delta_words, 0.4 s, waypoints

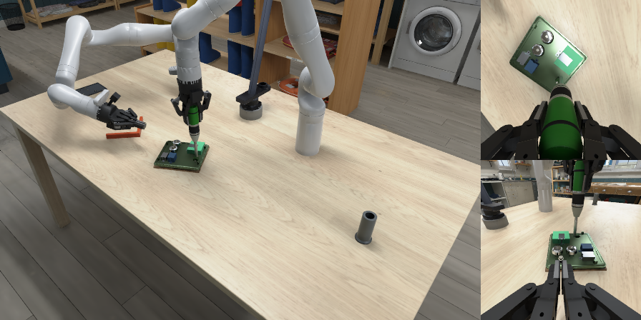R -377 729 1176, 94 27 -19, -20 0 -98, 2. L -160 640 1080, -1 100 1, 88 0 48, 40. Camera 831, 0 61 80, 100 0 0

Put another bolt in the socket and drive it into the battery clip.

R right 0 tipaway 0 close 2 L right 0 ccw 2 close 10
